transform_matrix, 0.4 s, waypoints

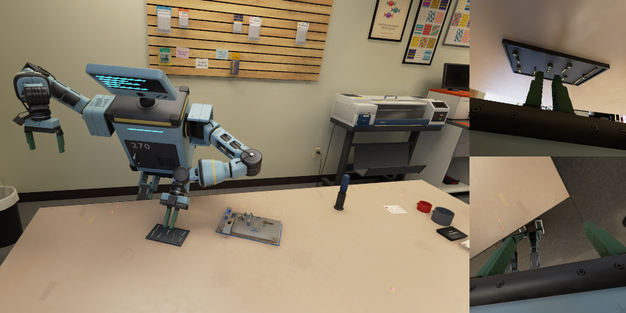R 415 -311 292, 0 0 -100, 0 -100 0, 110. L 488 201 36, 64 -10 -76, 15 99 0, 15. Base. Camera 1389 478 731, -92 -3 -38, -7 100 7
right matrix: 1.000 -0.001 0.001 0.415 -0.001 -1.000 -0.002 -0.311 0.001 0.002 -1.000 0.292; gripper: 0.110
left matrix: -0.754 0.149 0.640 0.488 0.113 0.989 -0.097 0.201 -0.647 -0.001 -0.762 0.036; gripper: 0.015
base: 0.000 0.000 0.000

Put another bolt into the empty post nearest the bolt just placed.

left matrix: -0.755 0.143 0.640 0.487 0.108 0.990 -0.093 0.199 -0.647 -0.001 -0.762 0.022
